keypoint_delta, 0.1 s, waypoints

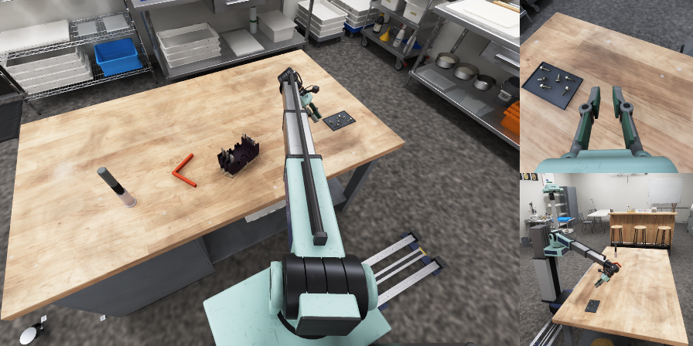R 271 798 886, 64 63 -44, -57 1 -82, 20. Base. Camera 899, 0 82 58, 100 0 0

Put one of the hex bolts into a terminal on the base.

R548531535514476491521476497 B500501500
